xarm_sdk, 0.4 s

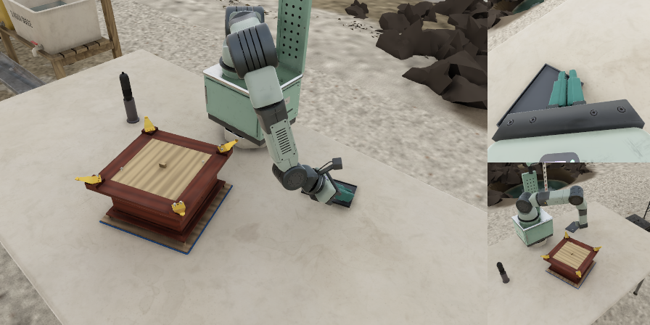R 72 438 790, -69 46 -56, 55 83 0, 6. Camera 862 762 1583, -56 -52 -64, -68 73 0
arm.set_servo_cartesian([71.8, 438.3, 790.0, 180.0, -55.9, 146.3])
arm.set_gripper_position(54)

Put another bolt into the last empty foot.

arm.set_servo_cartesian([81.9, 393.8, 857.4, 191.8, -49.9, 133.4])
arm.set_gripper_position(0)
